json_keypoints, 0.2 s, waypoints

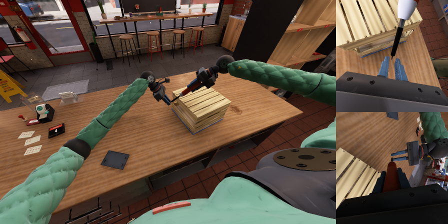R 643 -381 1101, 29 64 -71, 30 64 71, 30. L 699 -259 982, -25 -52 -82, -90 43 0, 17. Base. Head -21 46. Camera 138 -37 1522, 64 -25 -73, -36 -93 0
{"right": {"points": [608.2, -458.0, 1185.3, 635.6, -396.8, 1082.7, 650.8, -364.5, 1118.4]}, "left": {"points": [729.2, -196.6, 1080.5, 682.5, -250.9, 982.4, 715.6, -266.8, 982.3]}, "base": [0.0, 0.0, 0.000], "head": [-0.371, 0.802]}

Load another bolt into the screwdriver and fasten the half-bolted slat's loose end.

{"right": {"points": [607.0, -471.4, 1193.2, 635.4, -407.9, 1093.2, 648.0, -381.3, 1122.3]}, "left": {"points": [726.2, -182.3, 1071.9, 680.0, -236.3, 973.4, 712.8, -252.7, 973.9]}}
